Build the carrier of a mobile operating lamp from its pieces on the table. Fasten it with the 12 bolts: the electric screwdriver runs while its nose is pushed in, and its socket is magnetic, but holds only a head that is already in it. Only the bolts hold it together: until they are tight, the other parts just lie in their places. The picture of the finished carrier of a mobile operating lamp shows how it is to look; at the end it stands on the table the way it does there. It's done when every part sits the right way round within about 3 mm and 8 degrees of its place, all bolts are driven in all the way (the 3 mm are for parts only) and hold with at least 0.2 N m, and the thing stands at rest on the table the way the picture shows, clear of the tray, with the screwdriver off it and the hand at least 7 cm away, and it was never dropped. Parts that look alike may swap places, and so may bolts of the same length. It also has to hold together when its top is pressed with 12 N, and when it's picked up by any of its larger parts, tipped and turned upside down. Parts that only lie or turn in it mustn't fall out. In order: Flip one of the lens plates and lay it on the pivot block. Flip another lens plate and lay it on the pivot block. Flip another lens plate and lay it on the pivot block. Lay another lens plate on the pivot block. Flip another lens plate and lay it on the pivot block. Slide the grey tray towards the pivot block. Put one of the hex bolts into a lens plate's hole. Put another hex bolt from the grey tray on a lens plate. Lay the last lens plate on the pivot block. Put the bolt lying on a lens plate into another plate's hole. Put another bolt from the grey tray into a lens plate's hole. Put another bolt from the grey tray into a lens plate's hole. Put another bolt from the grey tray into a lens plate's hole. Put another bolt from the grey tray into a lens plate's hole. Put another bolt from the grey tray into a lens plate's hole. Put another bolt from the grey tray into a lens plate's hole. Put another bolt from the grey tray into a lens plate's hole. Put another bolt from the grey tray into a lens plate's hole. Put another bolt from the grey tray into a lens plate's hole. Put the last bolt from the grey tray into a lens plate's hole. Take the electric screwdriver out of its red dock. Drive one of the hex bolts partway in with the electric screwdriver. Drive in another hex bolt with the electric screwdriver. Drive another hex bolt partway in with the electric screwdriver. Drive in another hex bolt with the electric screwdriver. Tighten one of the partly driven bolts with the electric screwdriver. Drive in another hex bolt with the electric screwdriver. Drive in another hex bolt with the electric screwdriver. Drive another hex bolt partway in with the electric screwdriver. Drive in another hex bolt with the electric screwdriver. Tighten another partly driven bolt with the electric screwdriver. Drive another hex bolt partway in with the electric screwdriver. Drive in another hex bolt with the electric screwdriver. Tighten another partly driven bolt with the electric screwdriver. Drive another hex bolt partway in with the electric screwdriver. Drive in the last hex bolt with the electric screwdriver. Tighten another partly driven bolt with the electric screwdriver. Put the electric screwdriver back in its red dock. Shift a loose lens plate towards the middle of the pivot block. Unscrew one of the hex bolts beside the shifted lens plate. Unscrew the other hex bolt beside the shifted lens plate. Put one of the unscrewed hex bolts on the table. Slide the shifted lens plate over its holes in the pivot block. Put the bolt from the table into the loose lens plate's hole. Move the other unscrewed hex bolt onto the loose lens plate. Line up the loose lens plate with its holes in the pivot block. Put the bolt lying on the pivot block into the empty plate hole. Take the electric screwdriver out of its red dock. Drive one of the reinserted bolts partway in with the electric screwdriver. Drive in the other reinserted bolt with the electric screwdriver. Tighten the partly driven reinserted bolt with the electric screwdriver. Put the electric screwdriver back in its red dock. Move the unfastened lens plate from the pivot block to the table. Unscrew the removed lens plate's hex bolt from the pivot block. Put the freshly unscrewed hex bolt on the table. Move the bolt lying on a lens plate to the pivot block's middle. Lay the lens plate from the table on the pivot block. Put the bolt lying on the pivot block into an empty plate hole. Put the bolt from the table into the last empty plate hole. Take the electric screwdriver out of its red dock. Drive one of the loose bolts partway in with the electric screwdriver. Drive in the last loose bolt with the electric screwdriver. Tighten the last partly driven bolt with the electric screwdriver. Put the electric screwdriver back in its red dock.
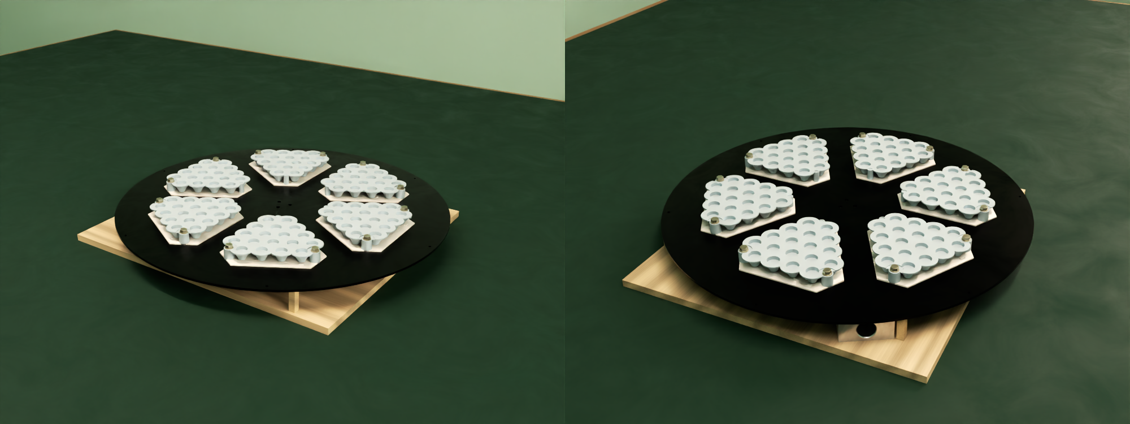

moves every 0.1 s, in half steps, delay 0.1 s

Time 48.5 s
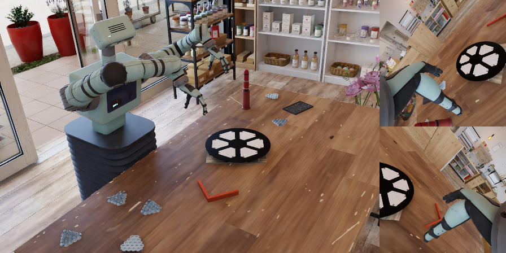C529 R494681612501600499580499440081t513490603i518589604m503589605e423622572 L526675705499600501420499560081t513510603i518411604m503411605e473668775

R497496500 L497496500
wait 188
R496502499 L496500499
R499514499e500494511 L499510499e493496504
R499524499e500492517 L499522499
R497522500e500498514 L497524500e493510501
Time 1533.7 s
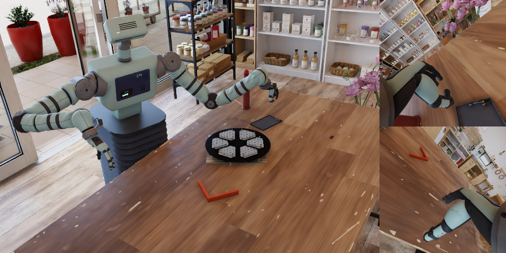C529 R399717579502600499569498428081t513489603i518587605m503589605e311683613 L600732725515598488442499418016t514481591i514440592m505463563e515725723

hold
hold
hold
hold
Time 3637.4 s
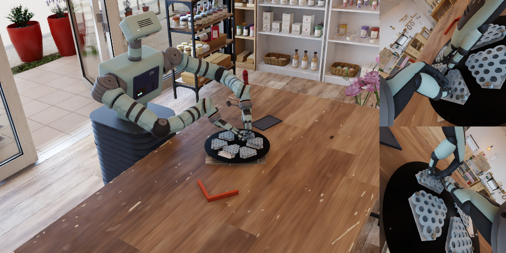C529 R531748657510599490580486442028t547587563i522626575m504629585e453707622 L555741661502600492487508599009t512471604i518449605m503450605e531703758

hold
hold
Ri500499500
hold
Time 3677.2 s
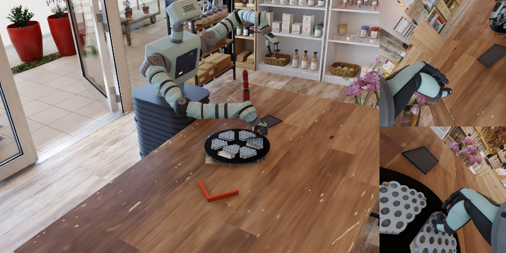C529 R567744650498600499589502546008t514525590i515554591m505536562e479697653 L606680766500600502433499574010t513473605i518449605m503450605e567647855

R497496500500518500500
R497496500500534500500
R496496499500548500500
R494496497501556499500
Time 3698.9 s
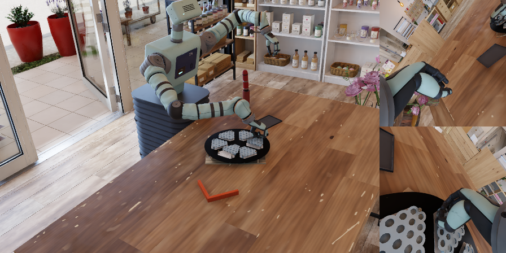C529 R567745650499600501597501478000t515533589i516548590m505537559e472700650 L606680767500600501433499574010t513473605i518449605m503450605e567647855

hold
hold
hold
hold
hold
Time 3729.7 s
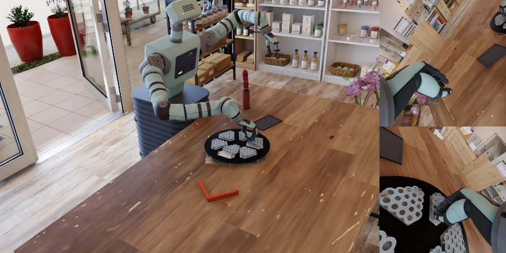C529 R554740645503600499599497484003t512531604i517547605m503546605e458697644 L605680767500600501433499574010t513473605i518449605m503450605e568648855

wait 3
R496516499m500515506
R496518499
R496520499
R497522500
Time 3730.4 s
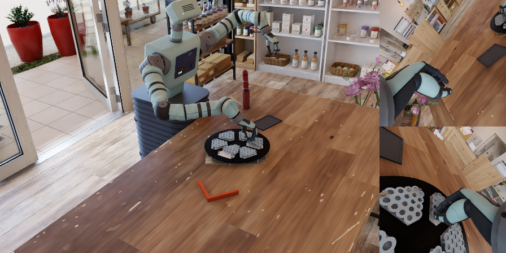C529 R554740645503600499599497484003t512531604i517547605m504546605e457698644 L605680767500600501433499574010t513473605i518449605m503450605e568648855

Rt500501500
Rm499516506
R496524499
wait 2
R499522499t501500500m500516507
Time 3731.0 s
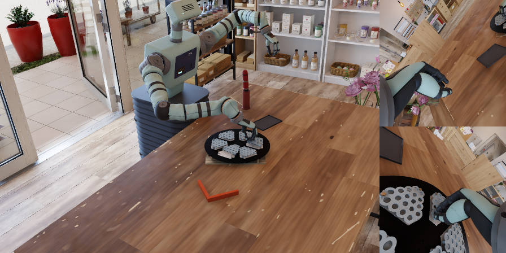C529 R554740645503600499599497484003t512532604i517547605m503547605e458698644 L605680767500600501433499574010t513473605i518449605m503450605e568648855

hold
hold
hold
Rt501501500m499518507
hold
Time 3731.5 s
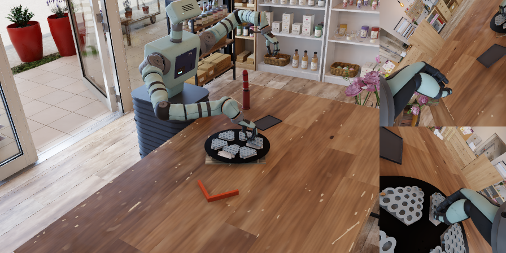C529 R554740645503600499599497484003t513531604i517547605m504546605e458698644 L605680767500600501433499574010t513473605i518449605m503450605e568648855

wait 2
Rm499519507
R496524499
Rt501501500
hold
Rm499520507
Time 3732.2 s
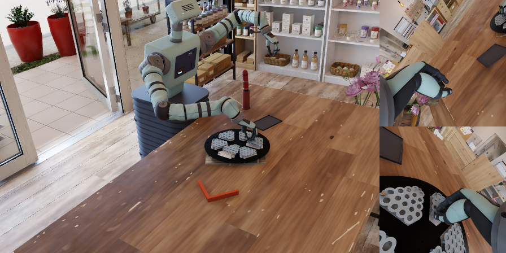C529 R554740645503600499599497484003t513532604i517547605m503546605e458698644 L605680767500600501433499574010t513473605i518449605m503450605e568648855

hold
hold
Rm500520507e500520508
hold
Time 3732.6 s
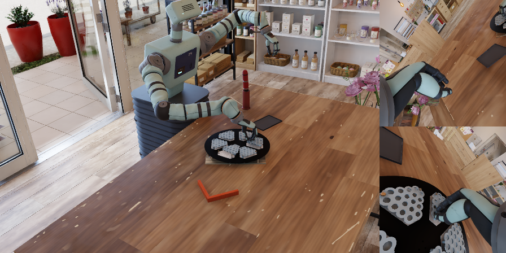C529 R554740645503600499599497484002t513532604i517547605m503546605e458699645 L605680767500600501433499574010t513473605i518449605m503450605e568648855

hold
Rm500521508
hold
hold
Rm499521507
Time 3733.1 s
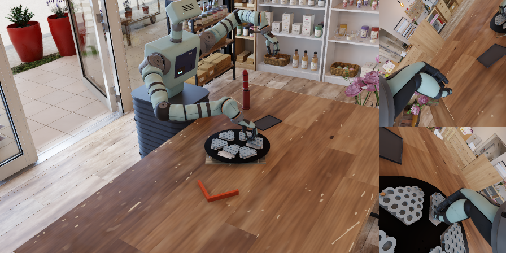C529 R554740645503600499599497484002t513532604i517547605m504546605e458699645 L605680767500600501433499574010t513473605i518449605m503450605e568648855

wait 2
Rm499522508
Rt500499501
hold
Rt500499500
hold
Rt500498500m499523507
Rt500499500
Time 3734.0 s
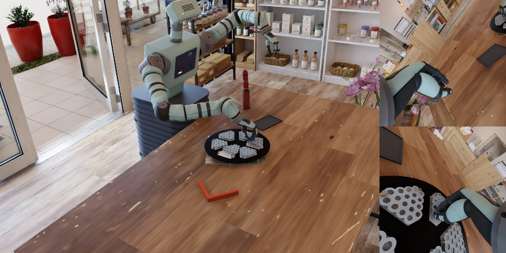C529 R554740645503600499599497484002t513532605i517547605m503546605e458699645 L605680767500600501433499574010t513473605i518449605m503450605e568648855

hold
hold
hold
Rm499524507
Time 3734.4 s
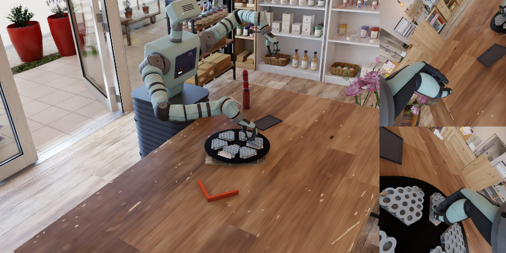C529 R554740645503600499599497484003t513532605i517547605m503546605e458699645 L605680767500600501433499574010t513473605i518449605m503450605e568648855

Rt499500500
R497526497
R497528497
R497530497m500524507
R497532497
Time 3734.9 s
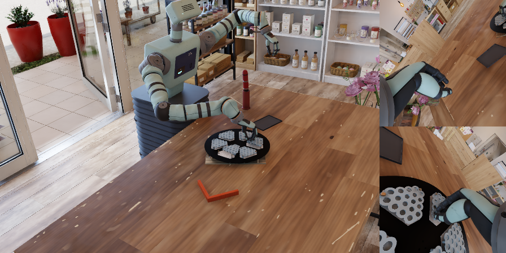C529 R554740645503600499599497484003t513532604i517547605m503547605e458699645 L605680767500600501433499574010t513473605i518449605m503450605e568648855

R497534497t499499500
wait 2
Rm500523508
hold
Rm500522508
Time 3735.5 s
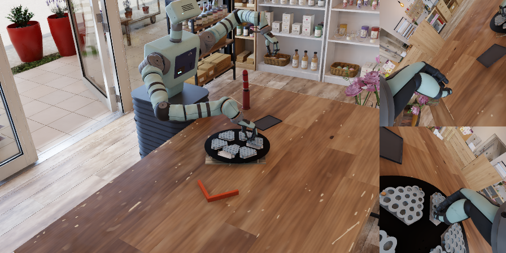C529 R554740645503600498599497484003t513532604i517547605m504547604e458699645 L605680767500600501433499574010t513473605i518449605m503450605e568648855

R497534497
Rm499522508
Rt499498501
hold
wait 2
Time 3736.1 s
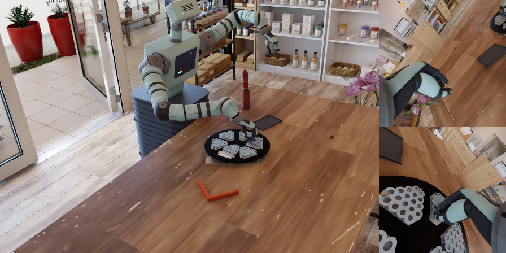C529 R554740645503600498599497484002t513532604i517547605m503547605e458699645 L605680767500600501433499574010t513473605i518449605m503450605e568648855

hold
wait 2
Rm500521508
hold
hold
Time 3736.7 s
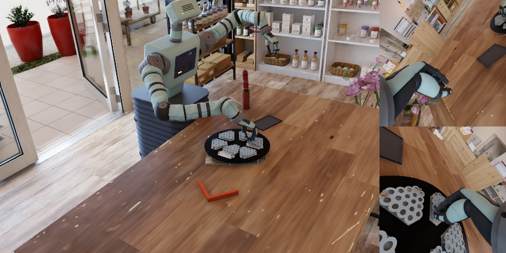C529 R554740645503600498599496484002t513532605i517547605m503547605e458699645 L605680767500600501433499574010t513473605i518449605m503450605e568648855

hold
Rt499497500
hold
hold
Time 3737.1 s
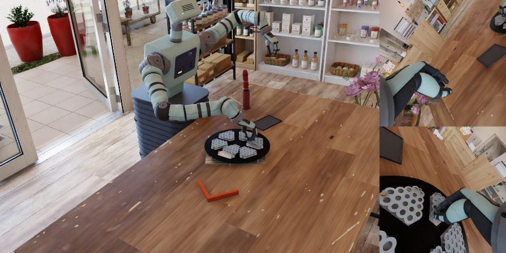C529 R554740645503600498599496484003t513531604i517547605m504546605e458699645 L605680767500600501433499574010t513473605i518449605m503450605e568648855

hold
Rm499523508
hold
Rt499499501
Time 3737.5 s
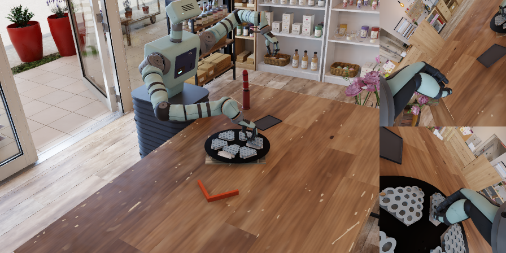C529 R554740645503600498599496484003t513531604i517547605m504546605e458699645 L605680767500600501433499574010t513473605i518449605m503450605e568648854

hold
Rm499524508
hold
hold
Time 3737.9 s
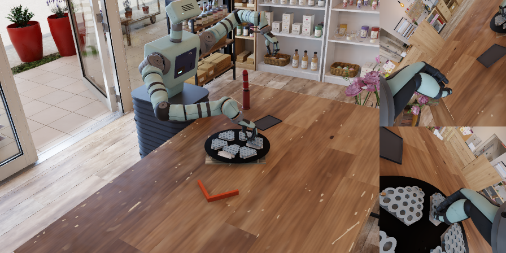C529 R554740645503600498599496484003t513532605i517547605m503547605e458699645 L605680767500600501433499574010t513473605i518449605m503450605e568648854

hold
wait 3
Rm500524507
hold
hold
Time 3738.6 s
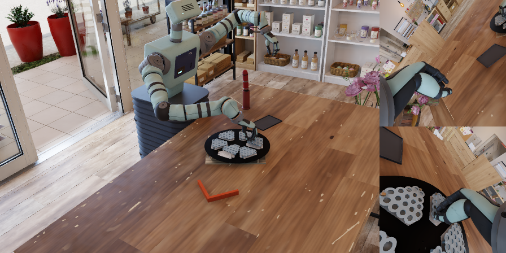C529 R554740645503600498599496484002t513532605i517547605m503547605e458699645 L605680767500600501433499574010t513473605i518449605m503450605e568648854

hold
hold
hold
hold
Rt499497501
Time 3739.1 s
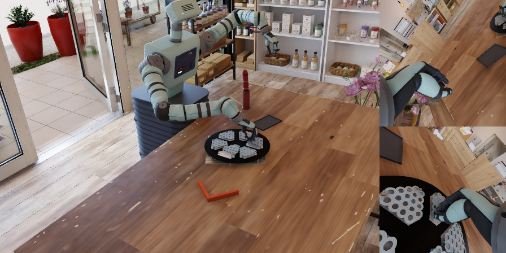C529 R554740645503600498599496484002t513532605i517547605m504547605e458699645 L605680767500600501433499574010t513473605i518449605m503450605e568648855

hold
hold
Rt499496500
Rm499522507
hold
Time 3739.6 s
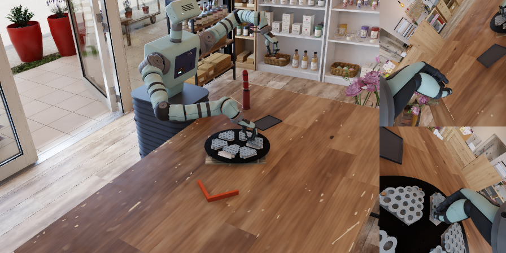C529 R554740645503600498599496484003t513532604i517547605m504547604e458699645 L605680767500600501433499574010t513473605i518449605m503450605e568648855

hold
Rt499496501m499518507
Rt501504499i500496498m500504502
Rt501510497i500493497m500499500
Rt502516494i499490496m500496499
Rt502518493i499490496m500494499
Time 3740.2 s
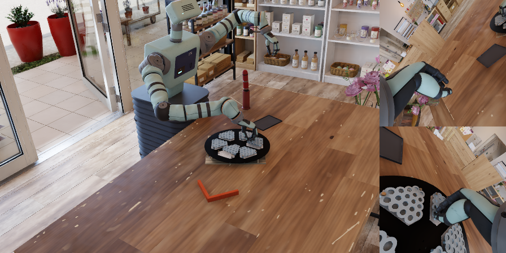C529 R554741645503600499599497484000t513533603i517542603m503547603e458699645 L605680767500600501433499574010t513473605i518449605m503450605e568648855

Rt502517492i499490495m500496499
Rt503515494i500491496
Rt503513495m501498500
R494530497t503512495i500492497
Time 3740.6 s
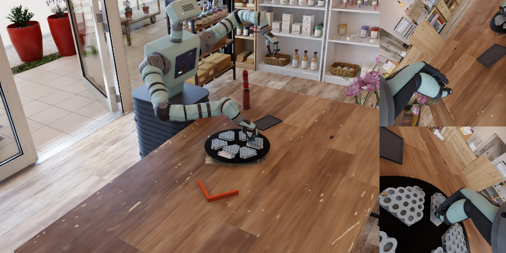C529 R554741645503600499599497484000t512537602i517542603m503544602e458699645 L605680767500600501433499574010t513473605i518449605m503450605e568648855

Rt502509496i499494497m500499500
Rt502507497i499495498m500500501
Rt503506498i500496499
hold
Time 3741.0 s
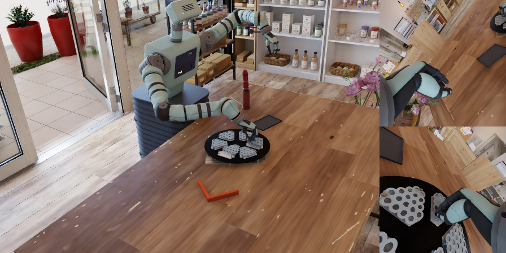C529 R554741645503600500599497484000t511537602i517542603m504544602e458699645 L605680767500600501433499574010t513473605i518449605m503450605e568648855

Rt503507497i500495498
Rt503507498i500496498
Rt503506498
Rt503508497
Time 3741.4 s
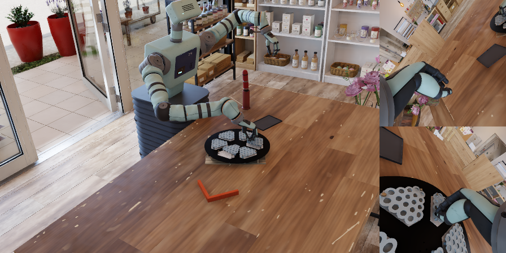C529 R554741645503600500599497484000t511537602i518542603m504544602e458699645 L605680767500600501433499574010t513473605i518449605m503450605e568648855

Rt503509497i499495498m500500501
Ri499494498m500499501
Rt503510496
Rt503509496
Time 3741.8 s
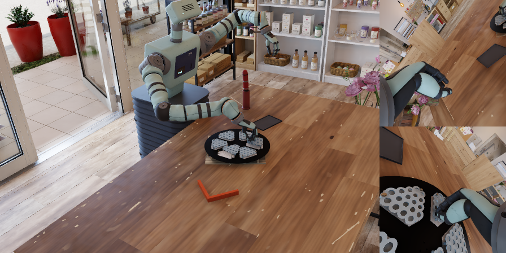C529 R554741645503600499599497484000t511537602i517541603m504544602e458699645 L605680767500600501433499574010t513473605i518449605m503450605e568648855

Rt503508497i500495498m500500501
Rt503506498i500497498
Ri500497499m500501501
Rt502505498
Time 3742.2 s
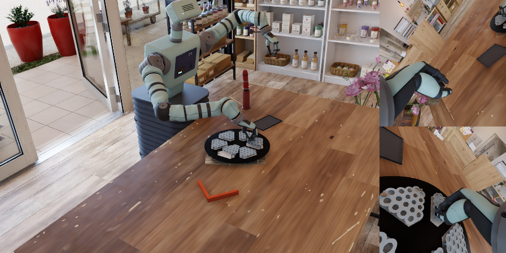C529 R554741645503600500599497484000t511537602i518541603m504543602e458699645 L605680767500600501433499574010t513473605i518449605m503450605e568648855

Rt503506498
Rt503508497i499496498m500500501
Ri499495498
hold
Rt503510497
hold
Rt503509497
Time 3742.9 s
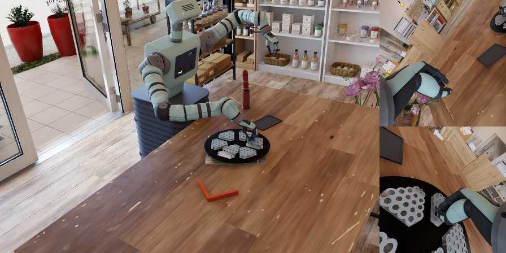C529 R554741645503600500599497484000t511538602i518541603m504544602e458699645 L605680767500600501433499574010t513473605i518449605m503450605e568648855

Rt503507497i499496498
R496528496t503504498i499497499m500501501
R496524496t503503499i500498499
R496520496t503504499
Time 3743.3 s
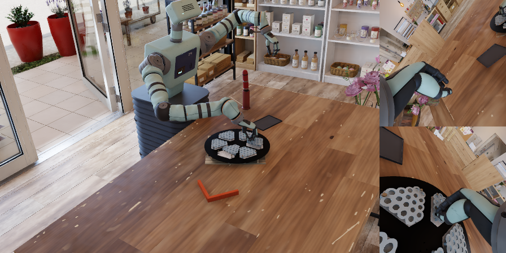C529 R554741645503600500599497484000t511537602i517541603m504543602e458699645 L605680767500600501433499574010t513473605i518449605m503450605e568648855

R494516497t503508497i500496498m500500501
R496512499t503509497i499495498
R496504499i499494498
R496494499
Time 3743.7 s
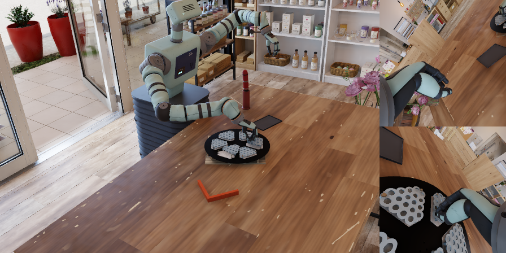C529 R554741645502600500599498484000t511537602i517542604m504544603e458699645 L606680767500600501433499574010t513473605i518449605m503450605e568648855

R497480500t503508497
R497462503t501494502i501504501m500503502
R494458503
R496508501 L497496503
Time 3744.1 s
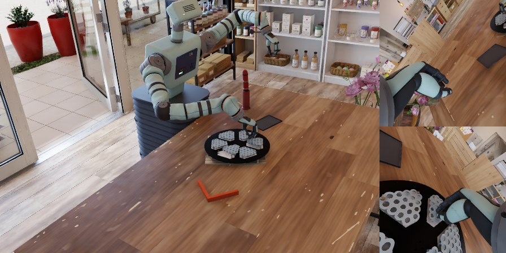C529 R554735645502600500599498484000t512534603i518545605m504546605e457696643 L606680766500600502433499574010t513473605i518449605m503450605e567647855

R500524500
Rt501499501
hold
hold
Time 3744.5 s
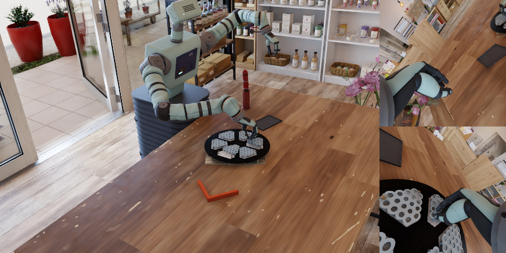C529 R554738645502600500599498484002t513532604i518547605m504547605e458697644 L606680766500600502433499574010t513473605i518449605m503450605e567647855

hold
hold
hold
Rt500496501i500506502m500498499
Rt500484502i499519503m500491489
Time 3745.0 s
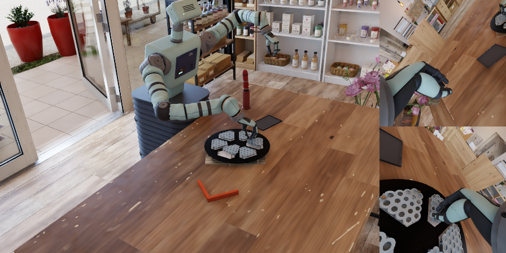C529 R554738645502600500599498484003t513531605i518548606m504547605e458697644 L606680766500600502433499574010t513473605i518449605m503450605e567647855

Rt499470501i498533501m501487473 L496498501
Rt500464498i497535497m502491464
Rt500471497i495525496m501498471
hold
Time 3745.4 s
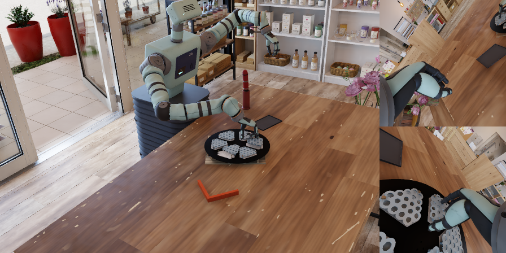C529 R554738645502600500599498484050t512497605i515584605m505534569e458697644 L605680766500600502433499574010t513473605i518449605m503450605e567647855

hold
Rm500501497
hold
hold
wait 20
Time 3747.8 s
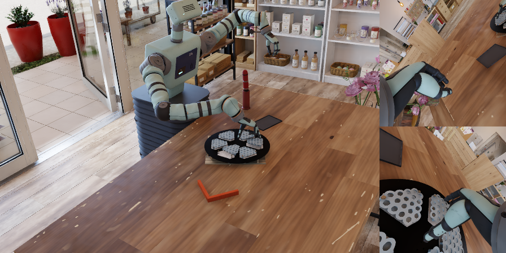C529 R554738645502600500599498484060t513490603i513589604m505536563e458697644 L606680766500600502433499574010t513473605i518449605m503450605e567647855

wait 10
R493498499t500508501i500492500
R480498494500502500500t500512497i500485493
R462496487500504500500t500514491i500485489
R441492477500506500500t500512487i500488487
R428492470501508501500t500510489i500491493
